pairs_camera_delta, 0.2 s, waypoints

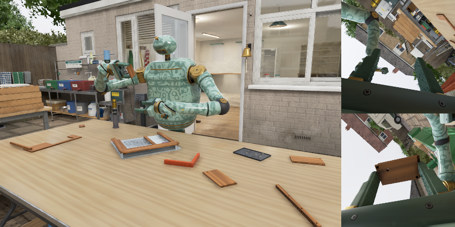R -236 -245 1351, 83 15 -54, 27 75 61, 67. L -172 -39 1356, -82 -5 57, -47 62 -63, 60. Base. Camera 1182, -2 -98 -19

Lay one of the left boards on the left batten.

R: position x=+6 y=-10 z=-1 rotation rx=-3.1 ry=+0.4 rz=-1.9 grip=-4 | L: position x=-4 y=-1 z=+4 rotation rx=+2.9 ry=-0.7 rz=+0.7 | base forward=+0 left=+0 turn_left=+0.0
